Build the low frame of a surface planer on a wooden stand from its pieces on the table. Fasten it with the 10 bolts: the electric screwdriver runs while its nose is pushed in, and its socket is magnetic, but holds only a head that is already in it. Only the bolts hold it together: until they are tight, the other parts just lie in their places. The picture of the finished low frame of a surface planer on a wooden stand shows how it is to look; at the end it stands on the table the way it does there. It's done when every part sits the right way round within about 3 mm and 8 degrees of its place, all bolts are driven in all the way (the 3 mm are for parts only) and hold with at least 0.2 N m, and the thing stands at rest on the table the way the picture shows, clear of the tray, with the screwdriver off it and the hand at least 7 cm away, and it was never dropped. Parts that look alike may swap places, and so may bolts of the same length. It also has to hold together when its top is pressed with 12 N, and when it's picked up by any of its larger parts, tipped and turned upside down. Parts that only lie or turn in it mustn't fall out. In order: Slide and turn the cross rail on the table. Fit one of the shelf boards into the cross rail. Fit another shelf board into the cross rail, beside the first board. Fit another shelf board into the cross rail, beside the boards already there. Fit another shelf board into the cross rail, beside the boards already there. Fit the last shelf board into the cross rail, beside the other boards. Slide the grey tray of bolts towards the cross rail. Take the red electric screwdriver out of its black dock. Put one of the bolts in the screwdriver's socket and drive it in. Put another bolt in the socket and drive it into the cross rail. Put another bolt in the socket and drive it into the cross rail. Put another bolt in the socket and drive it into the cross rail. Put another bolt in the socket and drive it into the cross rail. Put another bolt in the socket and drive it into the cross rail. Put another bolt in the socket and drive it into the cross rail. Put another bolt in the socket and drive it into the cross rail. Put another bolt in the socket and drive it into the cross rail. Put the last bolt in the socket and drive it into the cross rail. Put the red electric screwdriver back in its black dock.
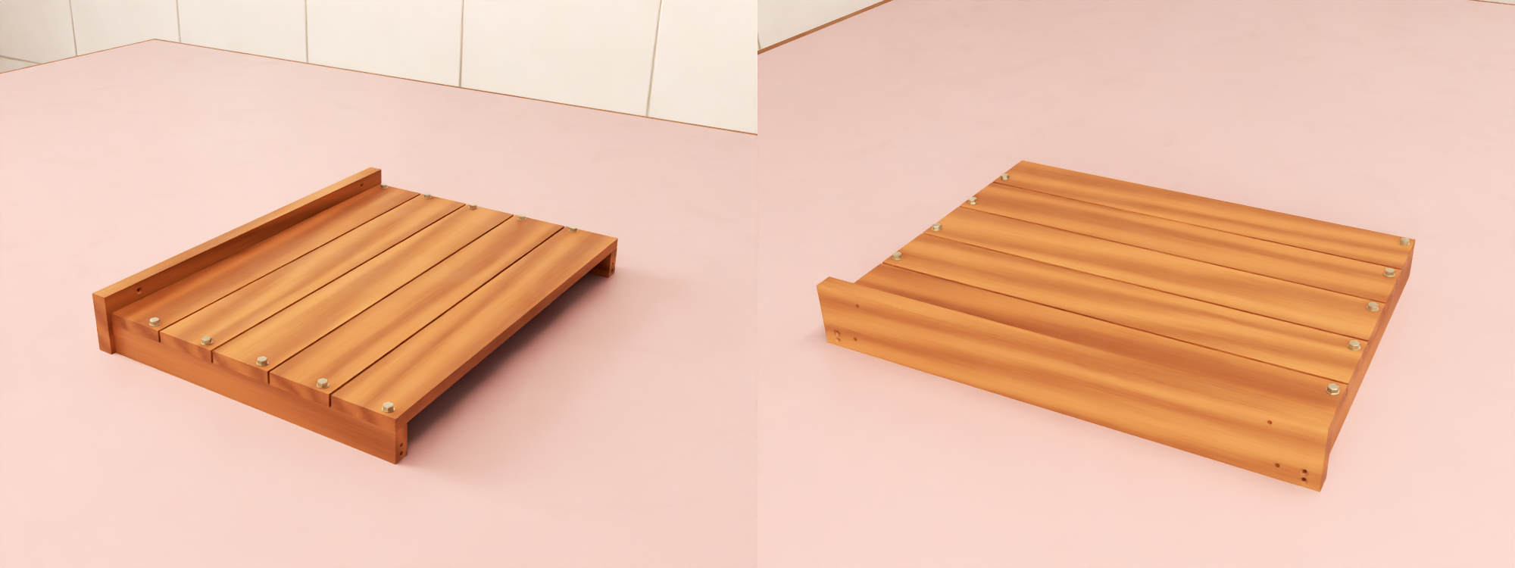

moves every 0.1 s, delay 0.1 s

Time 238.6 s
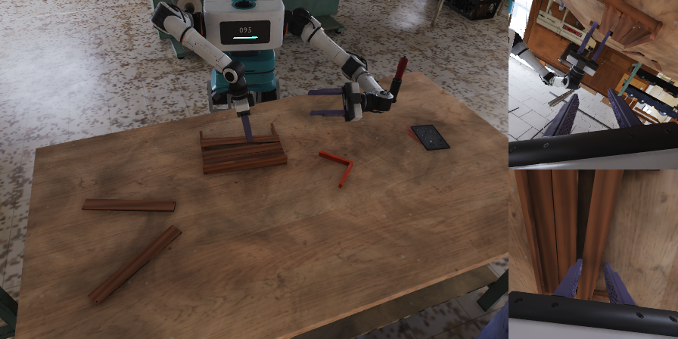C546 R493724519518598492488511599045e422626559 L545681511401494489506557418062e604694593

R501499504497497500500
R501500502498498500500
R501501501
R500502500
R499504500
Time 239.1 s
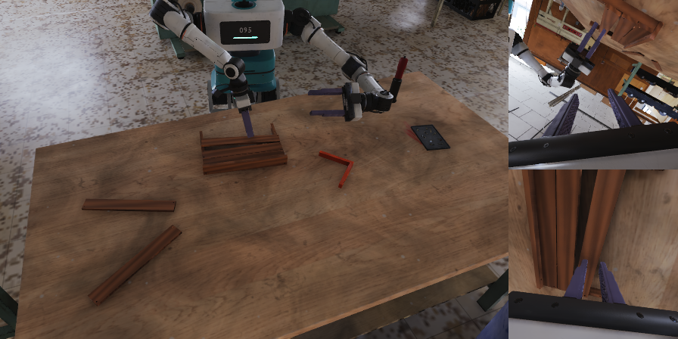C546 R493723521519597487483517597025e421623561 L545681511401494489506557418062e604694593

R500506500
R500507500
R500507499
R500506499
R500503498
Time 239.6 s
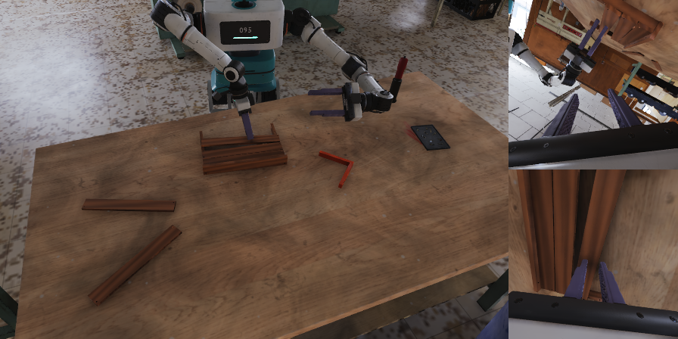C546 R493727521519597487483517597025e422625560 L545681511401494489506557418062e604694593

R500502497
R501503496
R501503495
R501502495
R501503495
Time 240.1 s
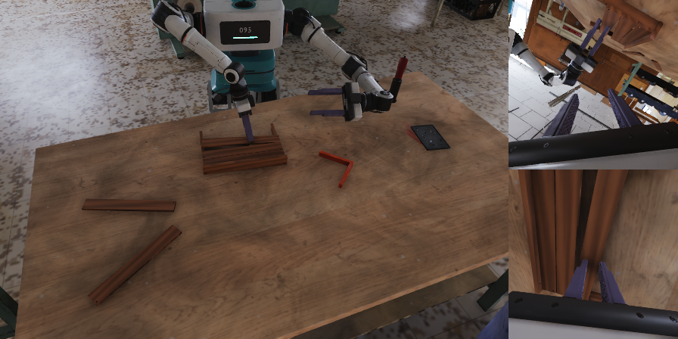C546 R494727519519597486483517597025e422626559 L545681512401494489506557418062e604694593

R501503494
R501503494
R501503495
R501503497
R501502498
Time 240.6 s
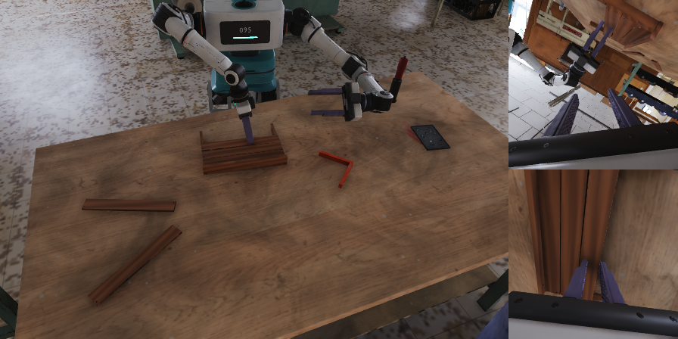C546 R494727516519597487483517597025e423628558 L545681512401494489506557418062e604694593

hold
R501503499
R501503500
R501502501
hold
R500500502
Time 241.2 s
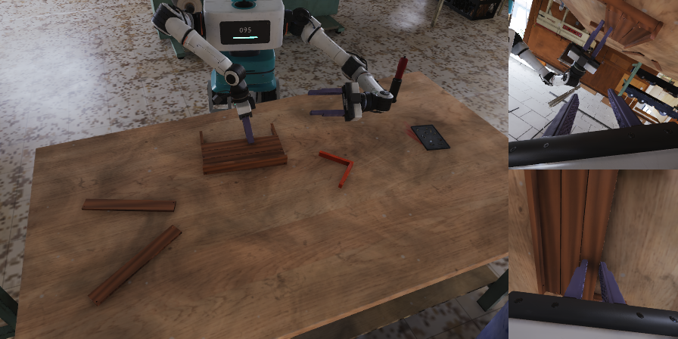C546 R494727516519597486483517597026e423628558 L545681511401494489506557418062e604694593

R500496502
R499491501
R497484500502500500537
R493476499504500501500
R490471498505500501500
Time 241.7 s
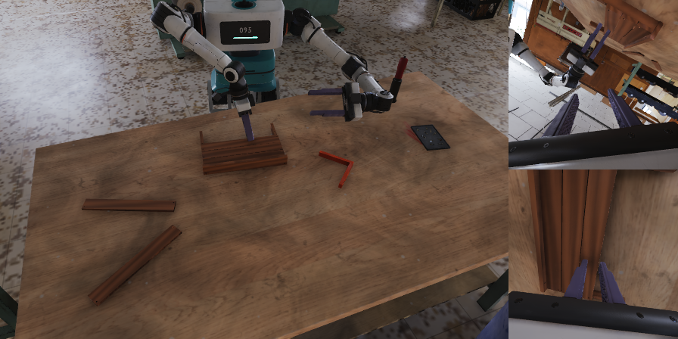C546 R493724517519597488483516597025e421626559 L545681511401494489506557418062e604694593

R487467498506500501500
R485466498507500501500
R485469497506500501500e496494504
R488476498505500502500
R493484499504500501500
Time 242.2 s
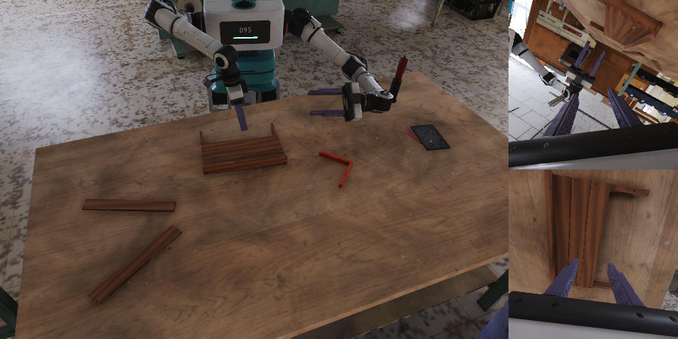C546 R486706516518598498483505598062e416623561 L545681511401494489506557418062e604694593

R497491499
R498497499501500501500
hold
R500500500
hold
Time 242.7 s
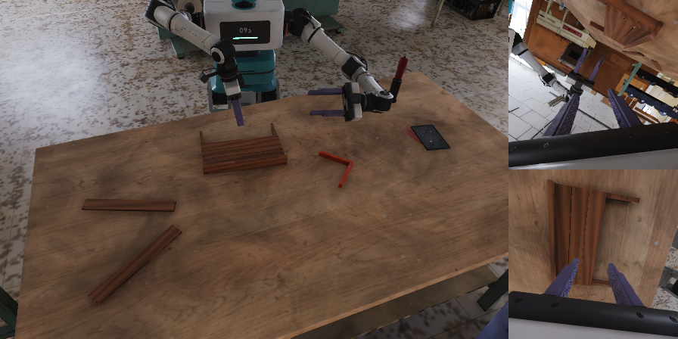C546 R484701516516599503483500599062e416623562 L545681511401494489506557418062e604694593

hold
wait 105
R496501500500501500500 L497500503
R490501501500503500500 L494500507e501507508
R479500502500505500500 L488500515e501514515
R469500502499507500500 L482500523e501520521
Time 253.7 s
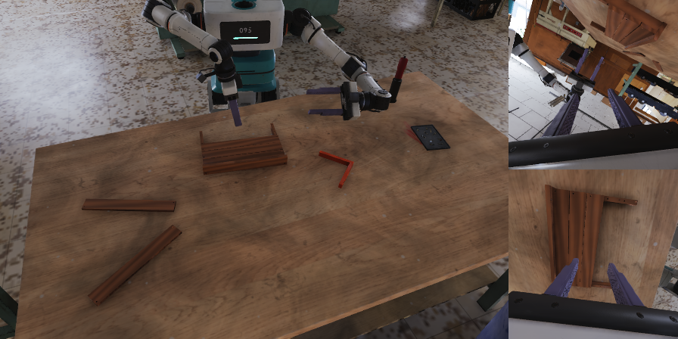C546 R481701516516599502486500599062e414622562 L543681514401494489506557418062e604695595

R461501503499510501500 L477500529
R455502504500511501500e461502513 L473501533
R453504505500511500500 L474501533
R451506505500512500500e457513515 L477501529
R451504503500512501500 L484500521
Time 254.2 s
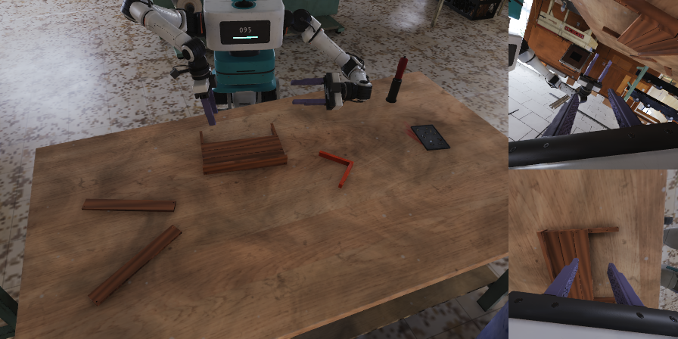C546 R457703518516599497506502600062e395622570 L530681530401495489506557418062e608703609

R452501502501512501500e463517517 L490499512
R452501502500512501500 L495500506
R451503503500512500500e466518521
R453503504501512500500e468521521
R454503504501512500500
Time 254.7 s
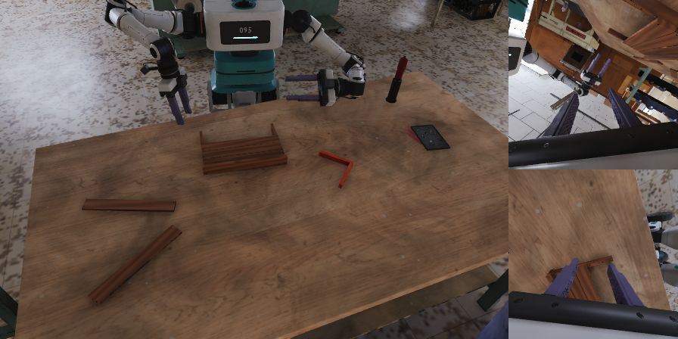C546 R430704520515599493529502596062e374631581 L526681535401494489506557418062e609704614

R454503504500511500500
R452502503500511500500e477521523
R455502504501511500500
R461503505501510500500
R472501503500507500500
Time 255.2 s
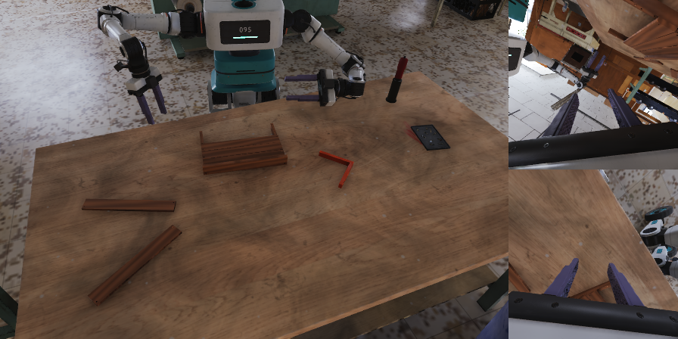C546 R405705523515598491549500587062e360642594 L526681535401494489506557418062e609703614

R482500501500504500500
R491500500
hold
hold
hold
hold
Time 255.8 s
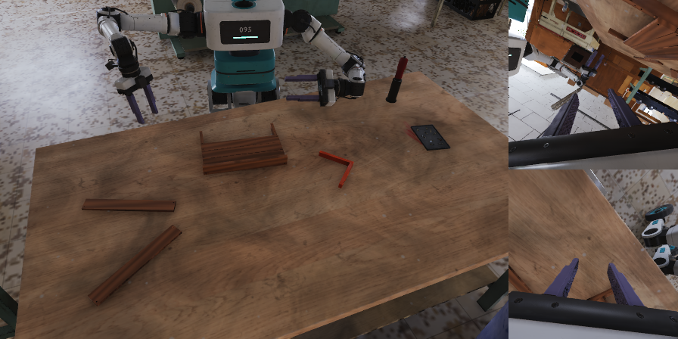C546 R398706524515598490553500585062e357646598 L526681535401494489506557418062e609703614

hold
R500500500500501500500
B500500501
R502500499500500500500 L502500501500499500500 B500500505
R505500496500498500500 L505500502 B500500511
R509500494 L508500503500498500500 B500500518
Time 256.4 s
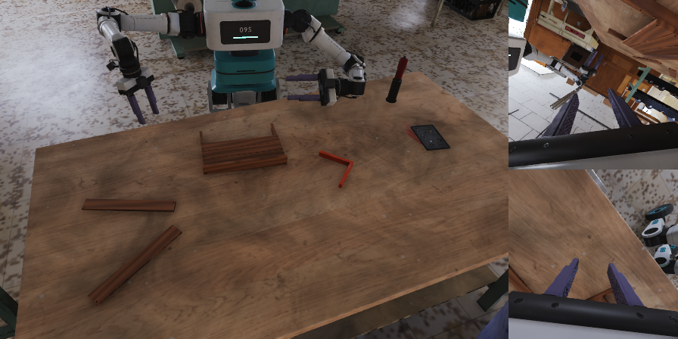C546 R400706522515598490553500585062e358645597 L528681536401494487507557418062e610703615

R511500493500498500500 L509500504500497500500 B500500524
R512500493500497500500 L509500505500497500500 B500500529
R512500494500497500500 L509500504500498500500 B500500534
R511500494500497500500 L509500504500498500500 B500500540
R511500494 L509500505500498500500 B500500546
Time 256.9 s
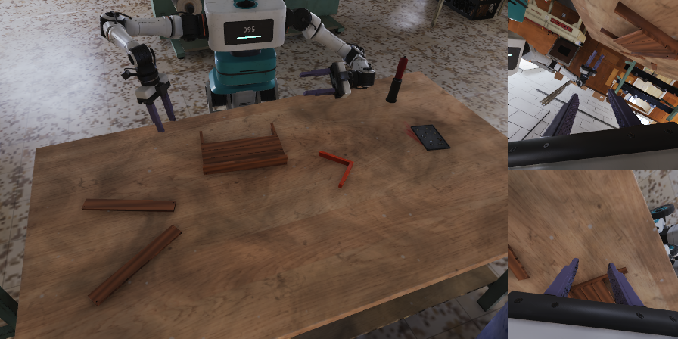C546 R420706510516598493538500592062e366643580 L544681544404494472520557420062e614702634

R512500495500498500500 L508500506500498500500 B500500550
R512499496500497500500 L507500506500498500500 B500500555
R510500497 L507500505500498500500 B500500559
R510500497499498500500 L506500505500498500500 B500500563
R510500498 L505500506 B500500567
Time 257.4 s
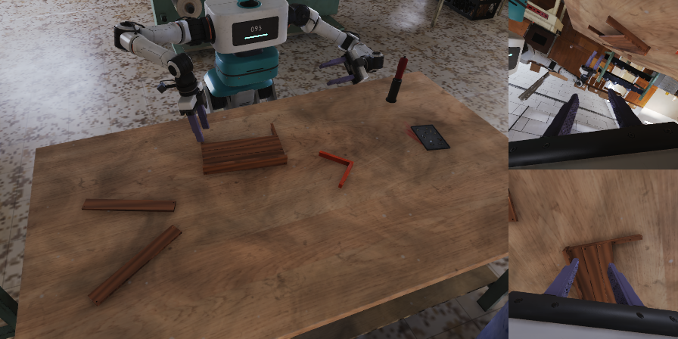C546 R456706498517599498514500599062e387641553 L568681562414495449540557428062e614700666

R509500499500498500500 L505500506500498501500 B500500571
R508500499 L504500505 B500500573
R508500500500499500500 L503500505500499500500 B500500576
R507500500500499500500 L503500504e497503504 B500500578
R506500501 L502500504500499500500 B500500580
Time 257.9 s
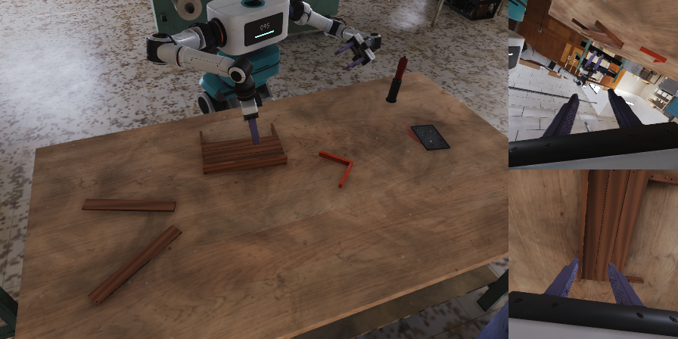C546 R503706496517599503483500599062e420640528 L590681591435495425560558444062e602698704

R505500501499499499500 L501500503500499500500 B500500582
R504499501499499499500 L501499503 B500500583
R503499501500499500500 L501500503e497504500 B500500583
B500500583
R501500500 L500500500500500500500 B500500583
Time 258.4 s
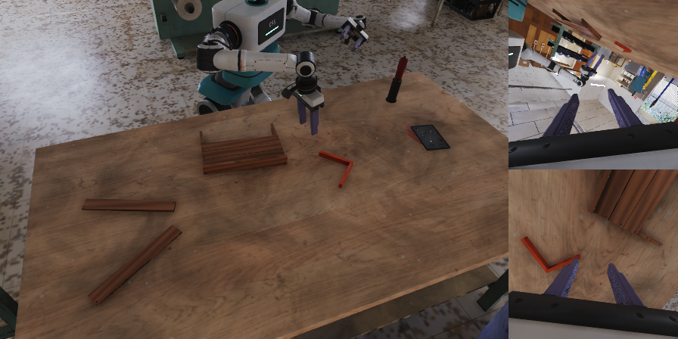C546 R551706510515599509451500587062e462639513 L602681628463495407575558467062e576699738

B500500583
R499500500 L499500499 B500500581
R498500499 L499500498 B500500579
R497500497 L500500497 B500500578
R497500497500501499500 L501500497500501500500 B500500576
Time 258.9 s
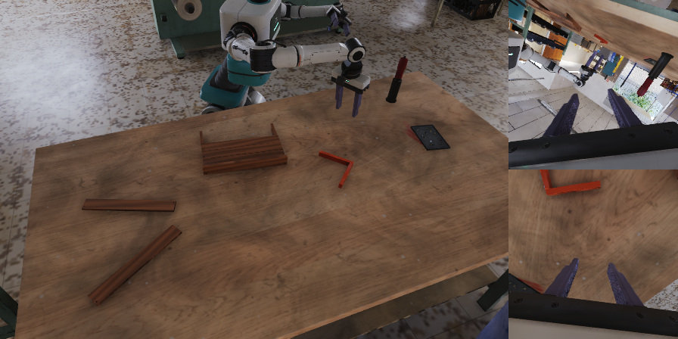C546 R590706536511599513426500568062e504640512 L601681664494495400581557492062e542700761

R497500497 L501500497 B500500572
R496500495500501500500 L501500495500501500500 B500500569
R495500494500501500500 L501500494500502500500 B500500566
R496500494500502500500 L502500495 B500500562
R496500493500502500500 L502500494500502500500 B500500557
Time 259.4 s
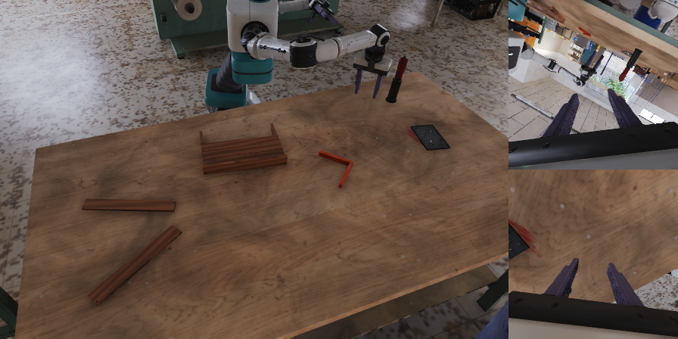C546 R613706565508598515412500547062e538640520 L592681692518495402581558512062e510701771

R495500492500502500500e492499496 L503500493500502500500 B500500553
R495500491500502500500 L504500493500502500500e509501499 B500500549
R495500491500502500500 L504500493500502500500 B500500544
R495500490500502500500 L505499493500502499500 B500500538
R496500489500502500500 L506500492500502500500e510501499 B500500532
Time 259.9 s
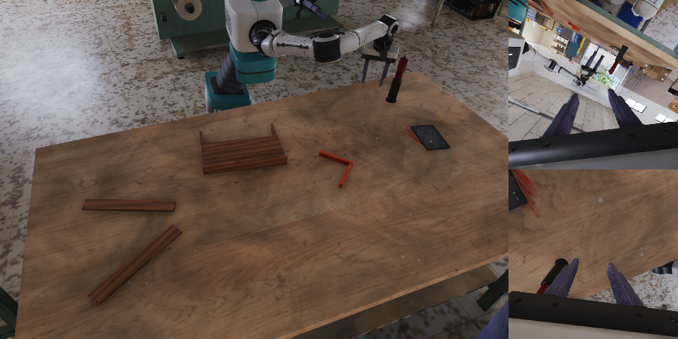C546 R624706586506599516406500533062e558640530 L584681708533495406578557524062e489702773

R496500488500502500500 L506500492500502500500 B500500527
R495501488500503500500 L505500492500502500500 B500500521
R495500487500503500500 L505500492500503500500 B500500515
R495500487500502500500 L506500491500503500500 B500500510
R495500488500502500500 L506500491500502500500e511501499
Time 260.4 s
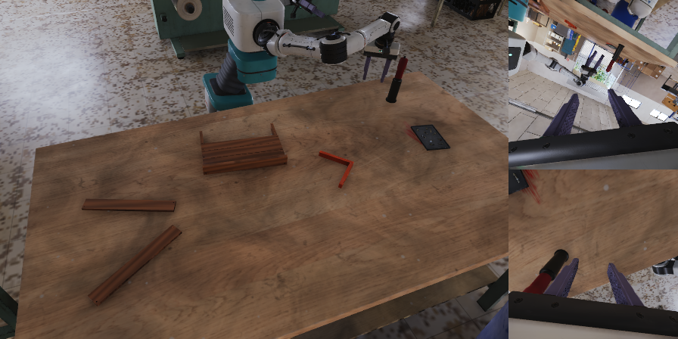C546 R626706591505599516405500530062e564643533 L581681712537494407577557527062e483703772

R496500488500503500500 L506500492500502500500 B494500500
R497500490 L505500494500502500500 B483500499
R496499494500501500500 L501499496 B471500500
L499499498 B461500500
R499499499 L500500499500500500500 B452500500
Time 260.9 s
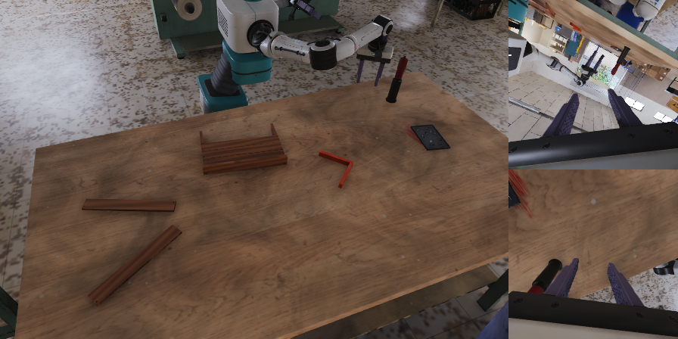C546 R616706584506599516405500533062e555645528 L575681706534494406578557525062e481704769

B445500500
L499499500 B439500500
B436500499
L500499500 B436500499
B438500499
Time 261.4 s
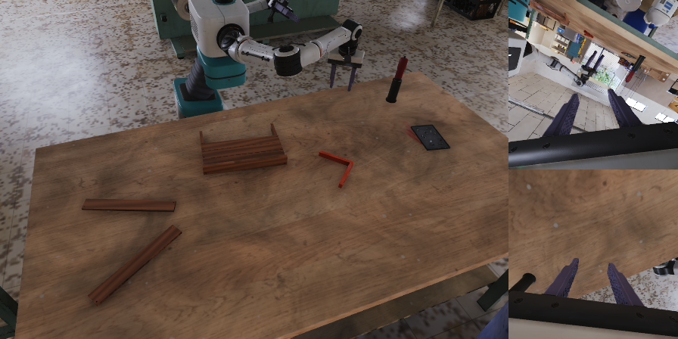C546 R584706574506599516406500533062e525646518 L544681696533494406578557524062e452704759

B442500500
B447500500
B455500500
B464500499
B475500500
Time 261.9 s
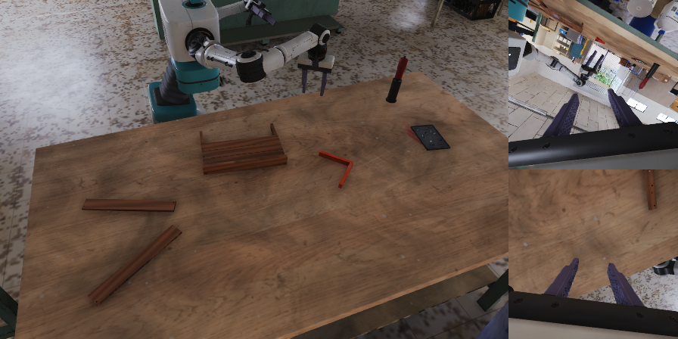C546 R556705565506598516406500533062e495646509 L516681687533494406578557524062e422704750

B487500500
B496500499
R500501498500501500500 L502501499 B501500493
R497500493500502500500 L503501495500502500500 B501500486
R495500488500502500500 L505500491500503500500 B500500478
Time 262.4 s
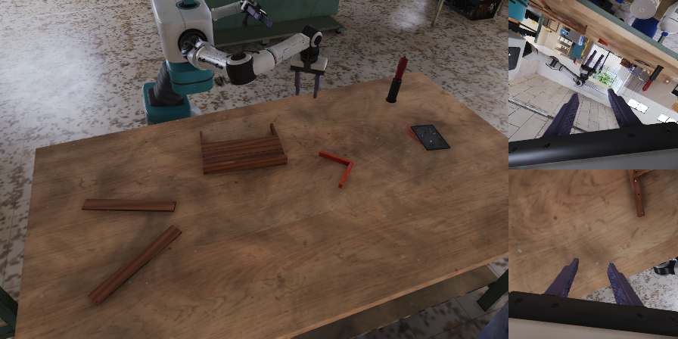C546 R550706561507598516406501535062e487646506 L512681684532494405579557523062e417704748

R494500485500503500500 L507500489500503500500 B499500470
R492500485500503500500 L507500488500503500500 B499500463
R492500485500503500500 L506500488500503500500 B499500457
R492500486500503501500 L505500489500503500500 B500500450
R491501487500503501500 L504499489500503500500 B500500444
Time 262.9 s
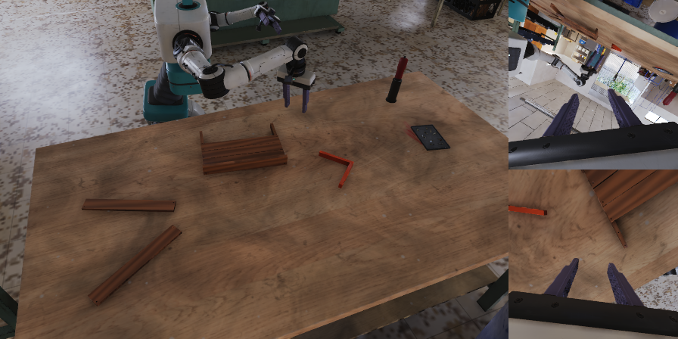C546 R536705535510598515415501553062e466650494 L522681663512494401582557507062e440706743

R490501488500503500500 L504500489500503500500 B500500438
R491500490500503500500 L503500489500502500500 B500500434
R492500491 L502500490501502500500e508498497 B500500430
R492500493500502500500 L502500492 B500500426
R492500494500502500500 L501500493500501500500 B500500422
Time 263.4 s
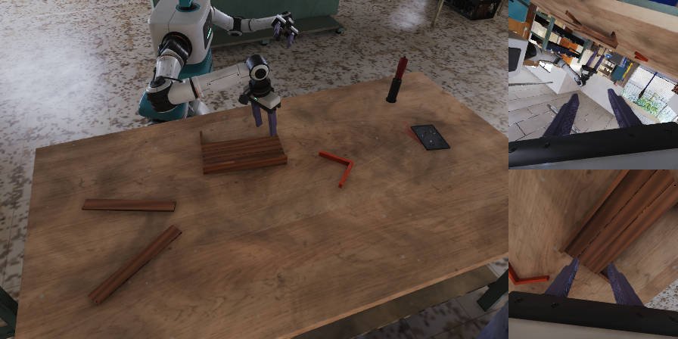C546 R504706503514598511434500576062e427655484 L530681629482494402580557482062e474706729

R493500495 L500500494500502500500 B500500420
R495500496500501501500 L500500496 B500500420
R497500498 L500500497 B500500419
R498499499499501500500 L499500498500500500500 B500500419
R498500500 B500500419
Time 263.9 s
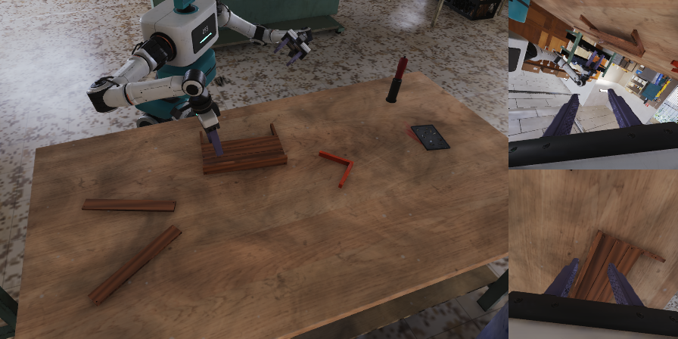C546 R460706479516598507463500593062e381658487 L526681590451494413570557457062e505706702

R500500501 L500500501 B500500421
R502500501 L501500502500499500500 B500500424
R505500501500499500500 L502500503 B500500427
R506500501500498500500 L503500504500499500500 B500500430
R507500500 L503500505500498500500 B500500435
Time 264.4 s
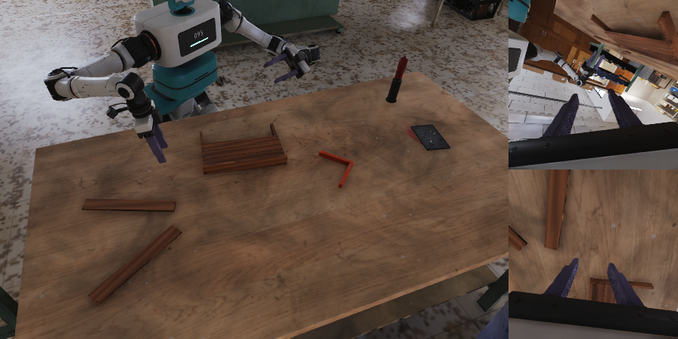C546 R417706472518598501492501600062e343658502 L512681559428494431554557438062e525706672

R509500500500498501500 L504500507500498500500 B500500440
R511500500 L505500507500498500500 B500500446
R512500499500498500500 L506500507500497500500 B500500452
R513500499500497500500 L506500508500497500500 B500500458
R514500499500497500500 L507500509500497500500 B500500465
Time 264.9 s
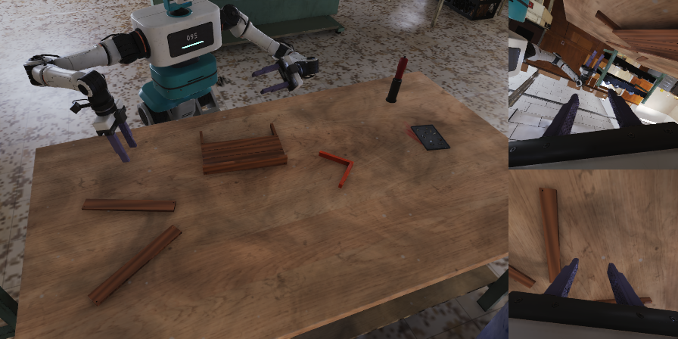C546 R391706474517598498509501600062e321654518 L499681543417494444543557430062e533706651

R515500498500497500500 L508500509500497500500 B500500472
R517500497500497500500e511487492 L509500509500497500500 B500500480
R518500497500497500500 L509500510500497500500 B500500487
R518499497500497500500 L509500511500497500500
R516500498500497500500 L509501510500497500500
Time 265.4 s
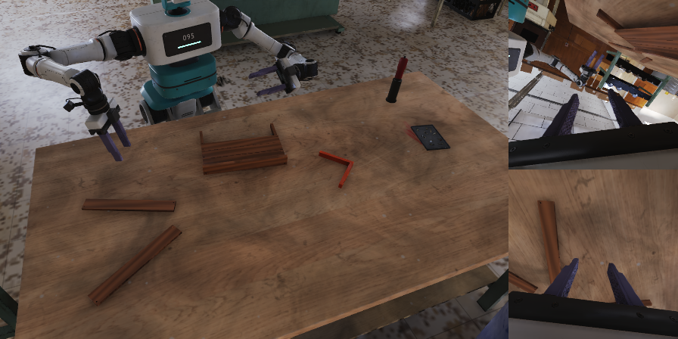C546 R387706475517599498512500599062e317648523 L497681541416495446541557429062e536705647

R513500498500497500500 L507500507500498500500
R508500499 L504500504500499500500
L502500502
hold
hold
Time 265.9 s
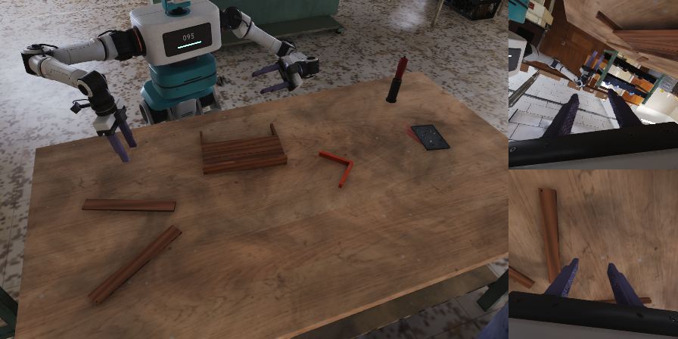C546 R392706474517599499508500600062e322646520 L500681544417495444543557430062e536704652

hold
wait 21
R500500498
R501500493
R502500486
R504500475500499500500
